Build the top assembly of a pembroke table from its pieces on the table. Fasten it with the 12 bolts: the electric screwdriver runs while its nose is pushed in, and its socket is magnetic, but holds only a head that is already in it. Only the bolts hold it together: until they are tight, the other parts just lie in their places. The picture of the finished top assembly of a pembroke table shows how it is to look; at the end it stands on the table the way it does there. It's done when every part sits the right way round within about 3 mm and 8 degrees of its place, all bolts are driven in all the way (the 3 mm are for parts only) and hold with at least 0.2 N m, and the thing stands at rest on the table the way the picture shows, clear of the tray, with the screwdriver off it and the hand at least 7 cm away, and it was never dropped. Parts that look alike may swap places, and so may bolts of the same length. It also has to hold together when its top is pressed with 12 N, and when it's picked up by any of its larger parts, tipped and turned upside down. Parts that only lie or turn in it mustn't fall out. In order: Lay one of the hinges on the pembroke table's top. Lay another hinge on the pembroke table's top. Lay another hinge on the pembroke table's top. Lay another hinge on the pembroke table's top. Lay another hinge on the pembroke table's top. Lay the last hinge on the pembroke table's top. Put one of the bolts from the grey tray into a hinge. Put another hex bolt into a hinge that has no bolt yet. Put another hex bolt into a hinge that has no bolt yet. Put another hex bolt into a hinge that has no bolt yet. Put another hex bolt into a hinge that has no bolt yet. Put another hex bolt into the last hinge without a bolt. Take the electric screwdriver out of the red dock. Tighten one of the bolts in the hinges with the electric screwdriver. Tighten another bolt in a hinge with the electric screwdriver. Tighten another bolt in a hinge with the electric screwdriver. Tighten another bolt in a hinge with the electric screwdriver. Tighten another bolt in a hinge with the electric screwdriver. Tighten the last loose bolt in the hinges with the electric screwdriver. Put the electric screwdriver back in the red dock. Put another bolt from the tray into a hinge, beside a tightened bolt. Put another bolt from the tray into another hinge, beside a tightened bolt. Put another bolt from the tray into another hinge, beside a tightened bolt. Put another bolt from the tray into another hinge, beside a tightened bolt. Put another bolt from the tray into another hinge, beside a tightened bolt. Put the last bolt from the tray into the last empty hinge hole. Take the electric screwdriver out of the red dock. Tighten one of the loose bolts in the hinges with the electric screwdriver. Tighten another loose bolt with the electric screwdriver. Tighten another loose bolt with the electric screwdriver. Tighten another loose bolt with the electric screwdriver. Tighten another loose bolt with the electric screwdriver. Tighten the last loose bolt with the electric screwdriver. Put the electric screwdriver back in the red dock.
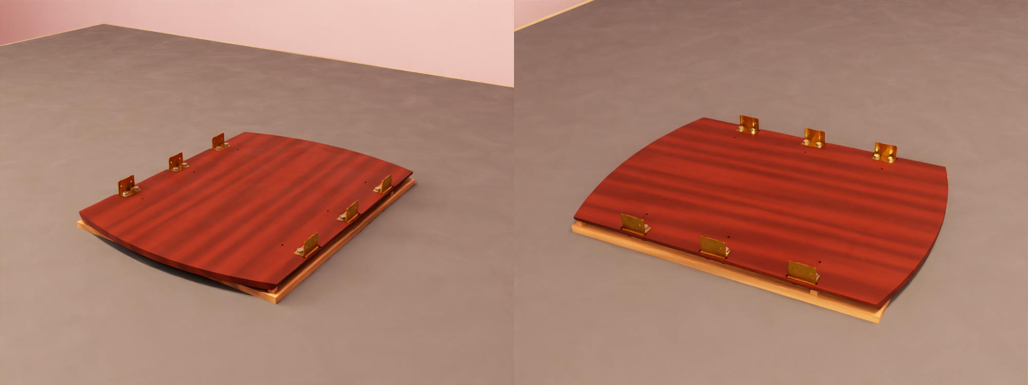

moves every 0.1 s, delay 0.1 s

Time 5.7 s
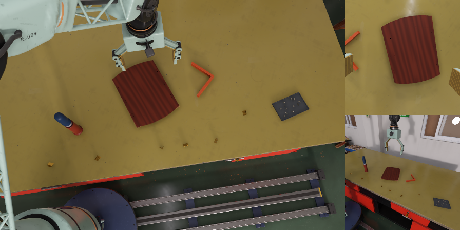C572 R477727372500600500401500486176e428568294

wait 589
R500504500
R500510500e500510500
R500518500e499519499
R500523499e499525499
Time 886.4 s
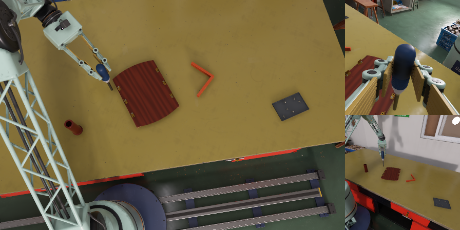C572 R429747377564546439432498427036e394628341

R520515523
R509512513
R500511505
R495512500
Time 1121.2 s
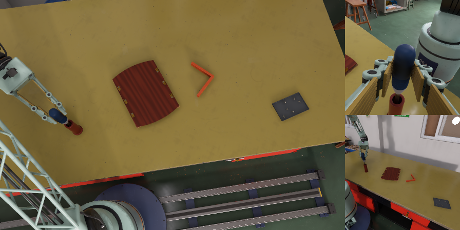C572 R385753331566546441433500425035e366619321

R499518500
R500510500
R500503500
R500500500
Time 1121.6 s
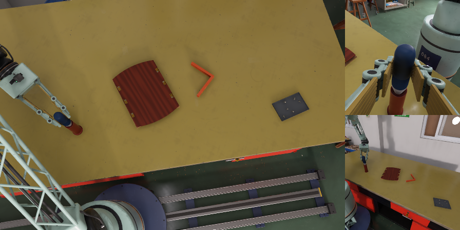C572 R385762331566547441433500425035e363624325

hold
hold
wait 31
R500500500500500500526
hold
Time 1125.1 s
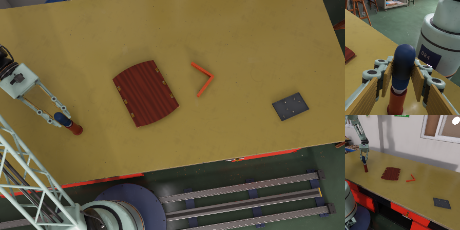C572 R385762331566547441433500425035e364624324

R500500500
hold
hold
hold
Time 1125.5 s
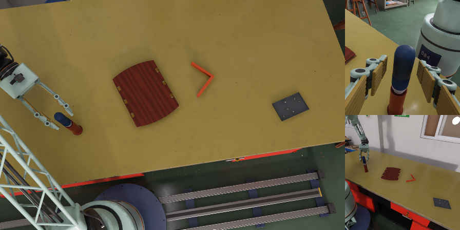C572 R385762331566547441433500425061e364624324

hold
R500499500
R499498501
R496494504
R491489507
R487483511
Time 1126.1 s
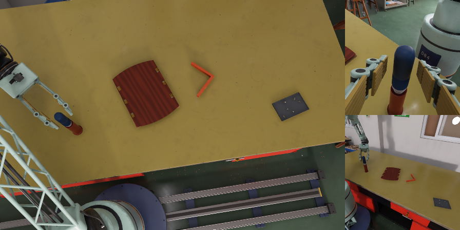C572 R384760332566548441433500425062e364623324

R483479514
R481478516
R481479517
R484482515
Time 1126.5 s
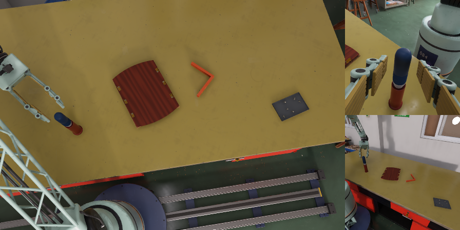C572 R378753337565548442433500425062e363622322

R487485511
R492491506
R496496503
R499499501
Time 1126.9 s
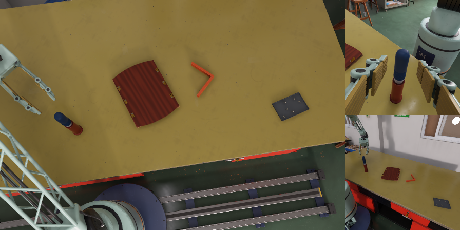C572 R372746342565548442433500425062e362622321

hold
hold
hold
hold
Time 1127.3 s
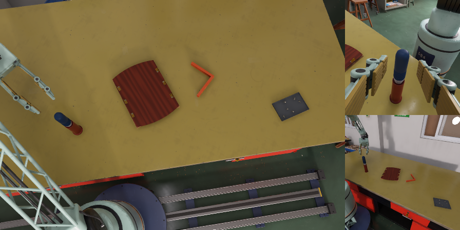C572 R372746343566547441433500425062e362622322

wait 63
R502500501500501500500
R504499501500502501500
R511498502501506502500
R518497502501511503500
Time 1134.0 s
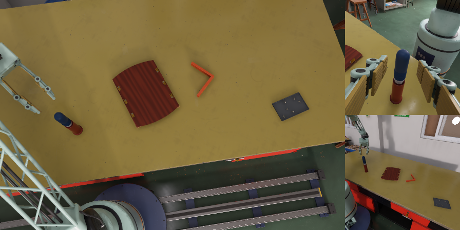C572 R373746343565548440432500426062e362622322

R527497503501515505500
R531496504501518506500
R533496504501519506500
R532497504501519505460
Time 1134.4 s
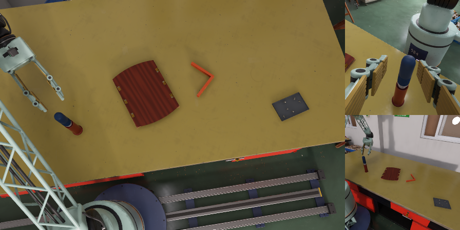C572 R383745344549552430420496441062e377619326

R532497502501519505460
R532497502502519505460
R531498503502518505500
R531498503501518504465
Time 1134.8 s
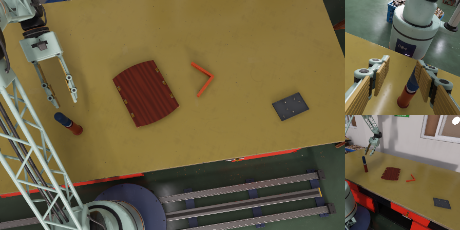C572 R396744345524556421407490465046e397615329

R531498502501518504500
R531499502501519504500
R530499501501519503500
R531500502501518503500
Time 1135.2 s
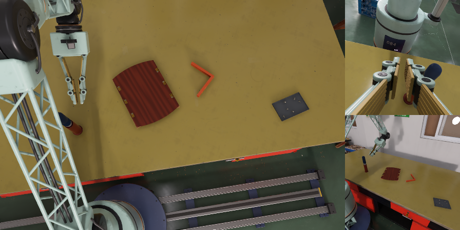C572 R411743346494558419401484495011e422612329

R531500501501518504500
R531501502501519504500
R530501502501519503500
R530501501501518503500
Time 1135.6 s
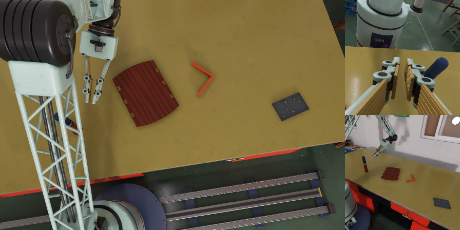C572 R422743346472558423404479519011e436611327

R530501500501518503500
R530501501501519503500
R530501501501519503500
R530501501501518503500
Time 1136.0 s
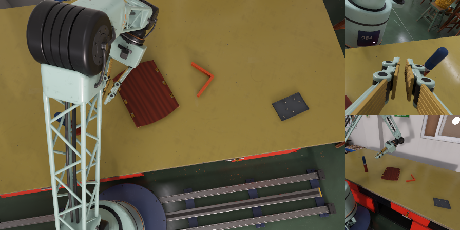C572 R436744347447557437416474547011e458610321

R530502501500518503500
R531503501500519503500
R531503501500519503500
R530502501500519503500
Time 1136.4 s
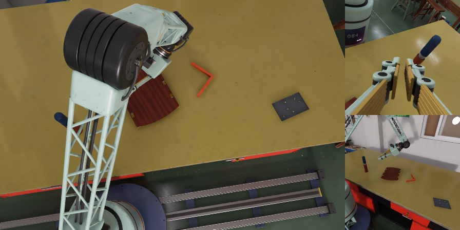C572 R447744347431554452431470566011e471611317

R530503502500519503500
R531504501500519503500
R532504501500519503500
R533503501500519503500
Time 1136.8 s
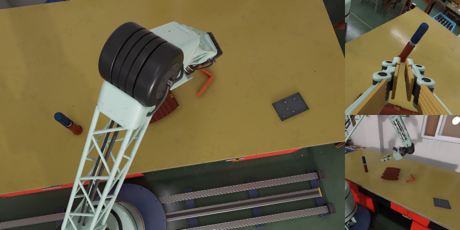C572 R460746347417550473453467582011e486612309

R534504502500519503500
R534504501500519503500
R533505501500519503500
R533506501500519503500
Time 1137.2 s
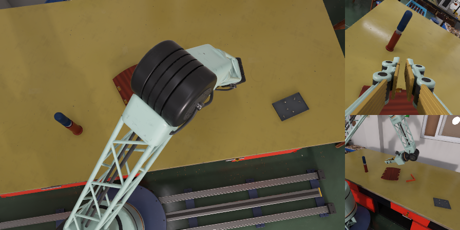C572 R474747348411545497480466592011e500614300

R533507501499519503500
R534507501499519503500
R534506501499519503500
R534506502499519503500
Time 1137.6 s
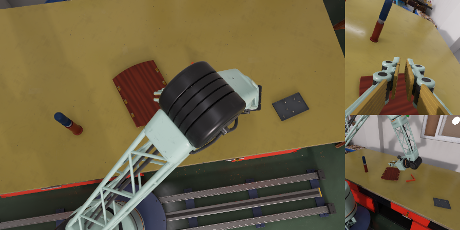C572 R488750348411540521507467594011e513617291

R535506502500519503500
R537507503500519503500
R539507503499519503500
R539507503499519503500
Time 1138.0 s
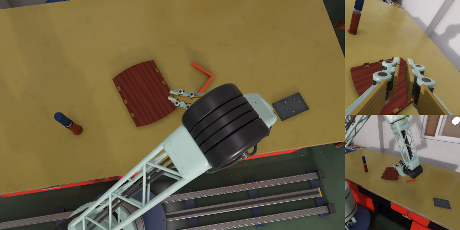C572 R503753349417535544534468589011e523620282

R539507502499519503500
R540509502499519503500
R542509502499519503500
R544509503499520503500
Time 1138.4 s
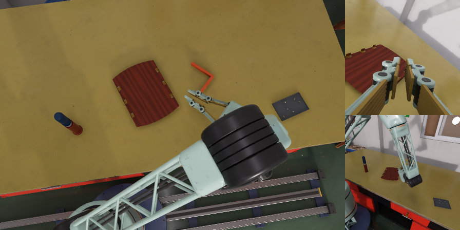C572 R519756350430532564557473577011e531623273

R544509504499520503500
R544509505499519503500
R545510505499519503500
R546512504499519502500
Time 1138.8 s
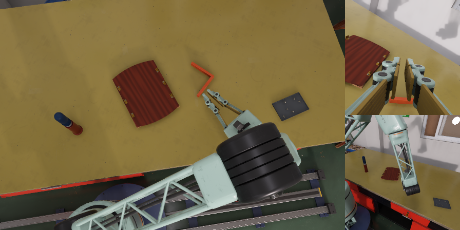C572 R538760352447529579577477560011e538627267

R547512505499519502500
R547511505499518502500
R547512506499518503500
R548513506499518502500
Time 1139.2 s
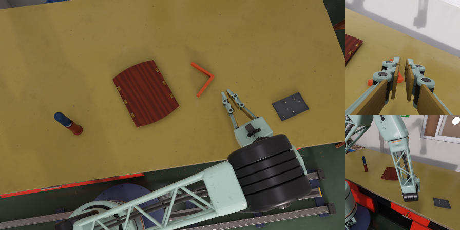C572 R557765353466528590590482540011e543631263

R549514505499518502500
R549513504499518502500
R550514505499518502500
R550515506500518502500
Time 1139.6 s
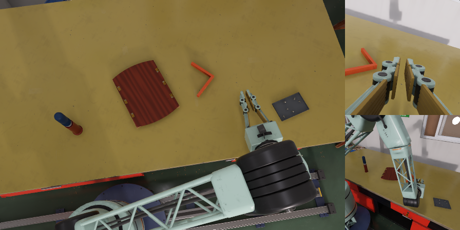C572 R578770355486528595597487518011e548637261

R550518506500517502500
R549519505500517502500
R550519506500517502500
R550521506500517502500
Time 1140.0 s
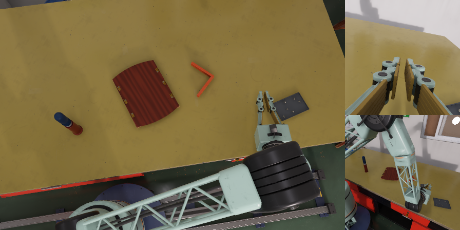C572 R599777357505528596600492497011e553644263

R549520506500516502500
R548520506500516502500
R548520507500516502500
R546523508501516502500
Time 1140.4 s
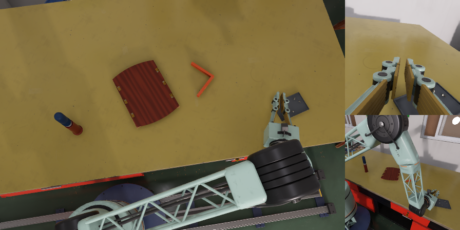C572 R620786359523528593597496478011e558653266

R542522507501515501500
R538520506501513501500
R527516504500510500500
R516514503500507500500
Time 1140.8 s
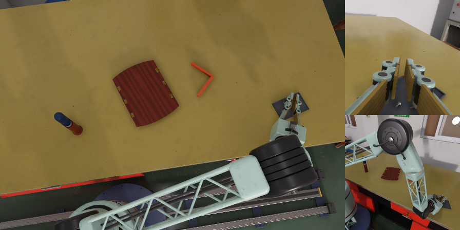C572 R638795361537527589592500461011e562664270

R506510503
R501506503
R498502502
R499501501
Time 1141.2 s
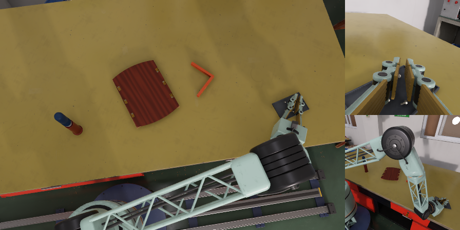C572 R643800362542527587590501456011e564668273

hold
hold
hold
hold
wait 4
